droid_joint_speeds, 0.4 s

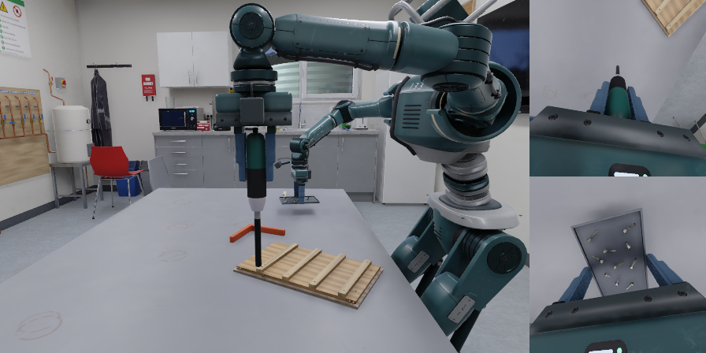R joints 86 61 -113 104 -99 66 37, 422 -311 58, 0 0 -100, 15 -99 0, 96. L joints 112 58 -107 58 -81 97 -92, 517 507 308, -1 0 -100, -100 1 1, 30. Torso joints 399. Base. Camera 469 1030 404, 7 -98 -19, -100 -6 -1

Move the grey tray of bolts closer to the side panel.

[-0.01, -0.01, 0.00, -0.03, 0.01, -0.01, -0.03, 0.22, -0.01, -0.02, 0.00, -0.01, 0.00, 0.00, 0.01, 1.00, 0.000, -0.093, 0.124, -0.006]
